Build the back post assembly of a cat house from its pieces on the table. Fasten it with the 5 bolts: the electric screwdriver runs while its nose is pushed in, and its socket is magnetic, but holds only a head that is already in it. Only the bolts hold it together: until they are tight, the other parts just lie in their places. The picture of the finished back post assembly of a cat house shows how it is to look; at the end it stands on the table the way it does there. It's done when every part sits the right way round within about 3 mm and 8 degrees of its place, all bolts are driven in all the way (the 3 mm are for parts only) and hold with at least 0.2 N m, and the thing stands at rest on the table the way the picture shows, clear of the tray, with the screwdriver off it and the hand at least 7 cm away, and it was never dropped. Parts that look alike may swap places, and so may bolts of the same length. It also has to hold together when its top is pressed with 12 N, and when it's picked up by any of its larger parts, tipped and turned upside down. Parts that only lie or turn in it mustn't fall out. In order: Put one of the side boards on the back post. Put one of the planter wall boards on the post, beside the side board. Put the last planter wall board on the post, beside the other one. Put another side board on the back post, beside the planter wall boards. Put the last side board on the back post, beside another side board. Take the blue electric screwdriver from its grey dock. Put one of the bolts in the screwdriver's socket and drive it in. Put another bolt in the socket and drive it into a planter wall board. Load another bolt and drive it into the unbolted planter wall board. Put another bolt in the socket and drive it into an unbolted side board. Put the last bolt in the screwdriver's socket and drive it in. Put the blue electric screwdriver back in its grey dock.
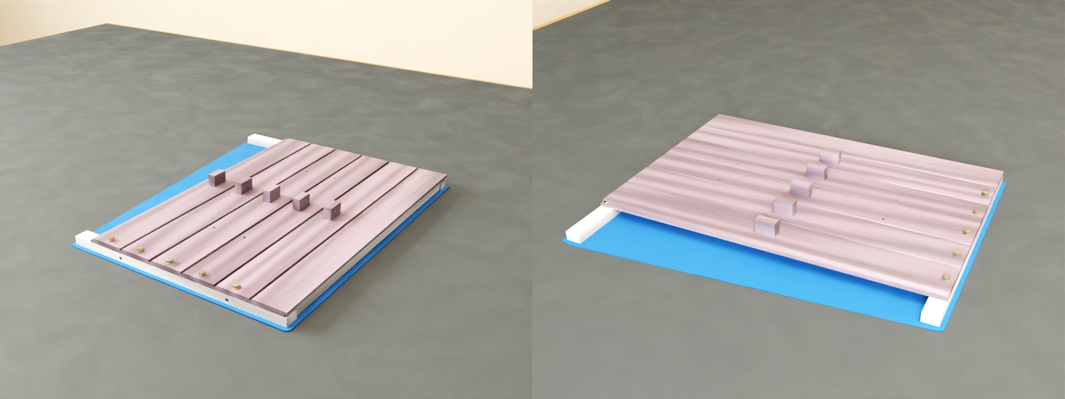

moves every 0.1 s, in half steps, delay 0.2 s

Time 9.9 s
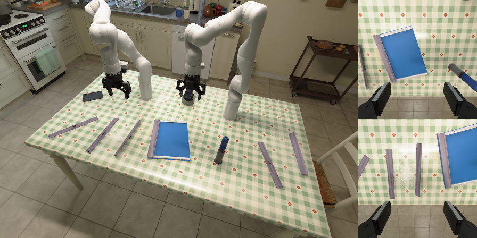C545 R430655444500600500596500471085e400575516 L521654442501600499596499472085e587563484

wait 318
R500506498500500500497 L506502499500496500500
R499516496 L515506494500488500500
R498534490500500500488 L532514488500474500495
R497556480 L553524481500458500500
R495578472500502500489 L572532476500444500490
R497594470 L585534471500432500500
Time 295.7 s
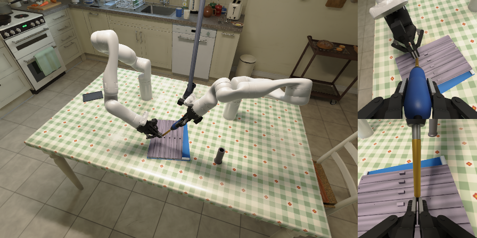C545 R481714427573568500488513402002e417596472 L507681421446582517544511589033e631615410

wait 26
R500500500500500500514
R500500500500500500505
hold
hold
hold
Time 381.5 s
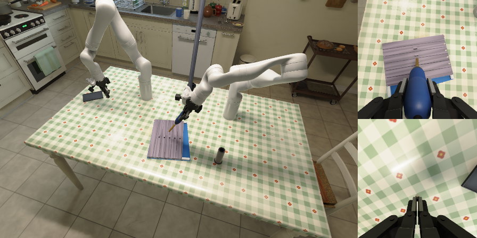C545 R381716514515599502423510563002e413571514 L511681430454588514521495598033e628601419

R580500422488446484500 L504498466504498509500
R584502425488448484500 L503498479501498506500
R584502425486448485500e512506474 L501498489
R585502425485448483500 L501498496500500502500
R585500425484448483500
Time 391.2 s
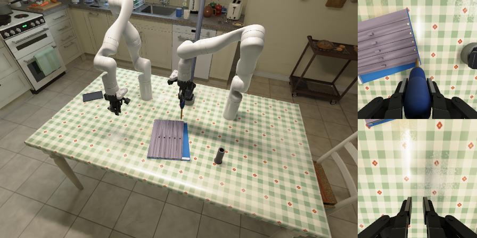C545 R417697456500600500472500404020e431567515 L513686477500600501529499596033e580578445

hold
hold
hold
hold
hold
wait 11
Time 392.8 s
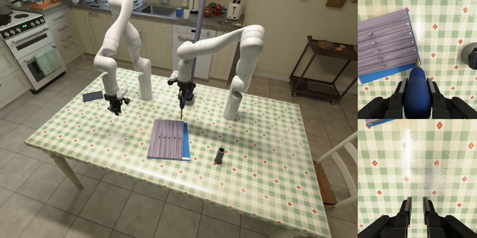C545 R417697456500600500472500404020e431567515 L513686477500600501529499596033e580578445

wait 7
L501502498
L501506496
L501510496e495508489
L500508500
L500506500
L500506500
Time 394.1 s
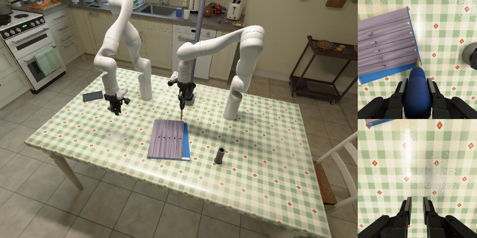C545 R417697456500600500472500404020e431567515 L513688476500600501529499596033e579579443

L500506500
L500504500
L500502500
L500504500
hold
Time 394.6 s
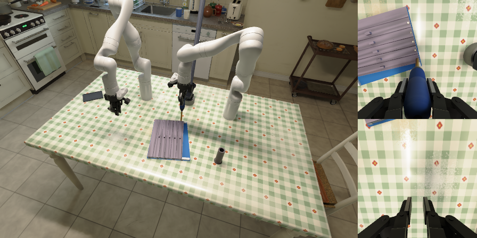C545 R417697456500600500472500404020e431567515 L513690476500600501529499596033e578580443

hold
hold
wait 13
L500502500
L500504502
L500508500
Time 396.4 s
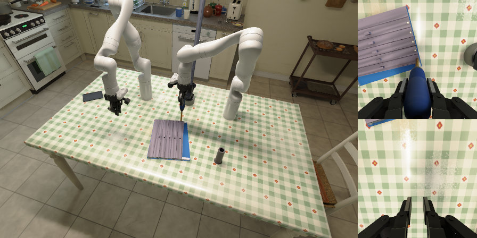C545 R417697456500600500472500404020e431567515 L513690476500600501529499596033e578580443

L500508500
L501508498
L501512498
L501512498
L501512498
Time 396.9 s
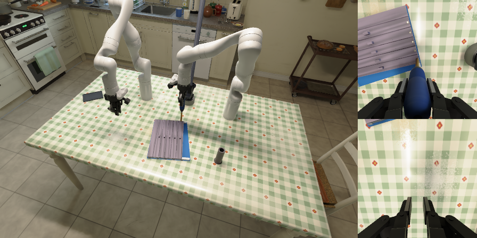C545 R417697456500600500472500404020e431567515 L513692477500600501529499596033e577580443

L502510500
L502510500
hold
hold
L501510498
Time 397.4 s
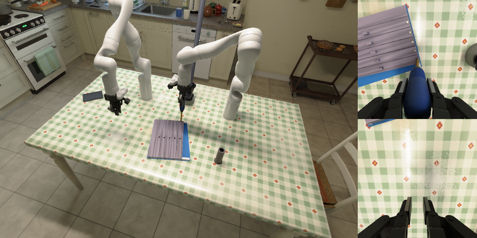C545 R417697456500600500472500404020e431567515 L513693477500600501529499596033e577580443

hold
L501510498
hold
L502510500
hold
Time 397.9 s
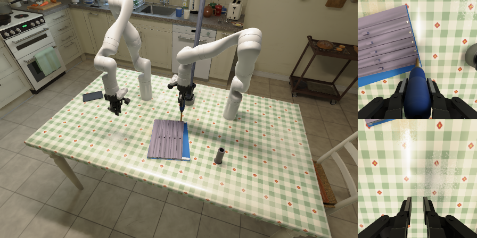C545 R417697456500600500472500404020e431567515 L513693477500600501529499596033e577580443

L502510500
hold
L501510498
L501512498
hold
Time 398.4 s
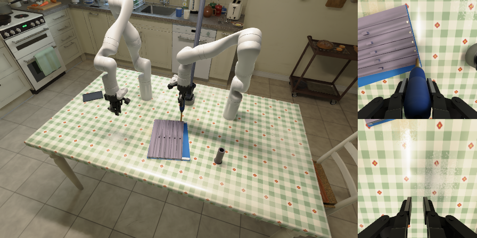C545 R417697456500600500472500404020e431567515 L513693477500600501529499596033e577580443

hold
hold
hold
hold
L502512500
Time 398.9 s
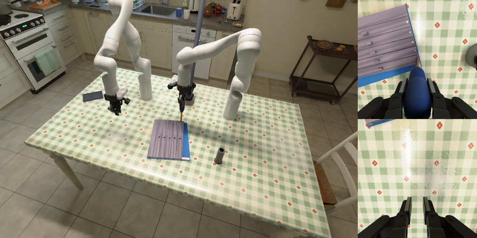C545 R417697456500600500472500404020e431567515 L513693477500600501529499596033e577581443

hold
hold
hold
hold
L501512498
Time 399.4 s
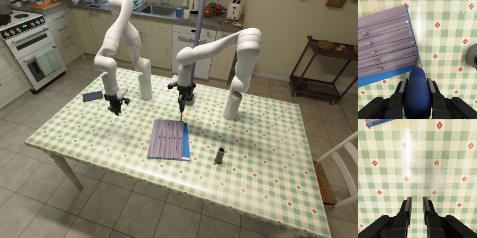C545 R417697456500600500472500404020e431567515 L513693477500600501529499596033e576581443

hold
hold
L502512500
L502514500
hold
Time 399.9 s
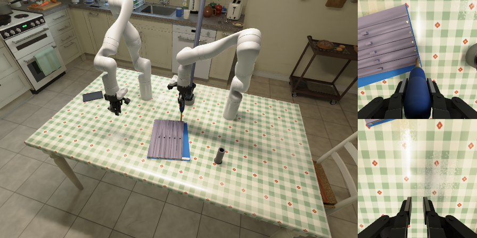C545 R417697456500600500472500404020e431567515 L513694477500600501529499596033e576581442

hold
hold
hold
hold
hold
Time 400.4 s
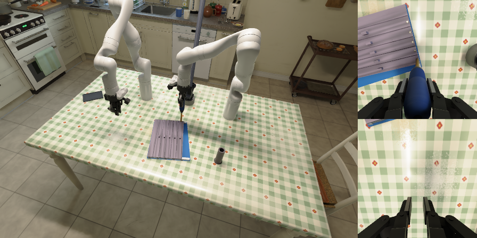C545 R417697456500600500472500404020e431567515 L513694477500600501529499596033e576581443

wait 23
L503512497
L503506497500498500500
L503498497500496500500
L502494500
L504490499498496500500
L502478500
L501460498
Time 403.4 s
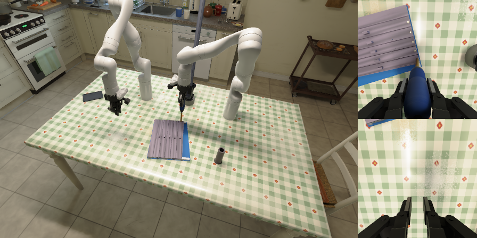C545 R417697456500600500472500404020e431567515 L513693477499600501527499596033e578580443

L498454500
L498458500e511496503
L499468502
L500480500
L500490500
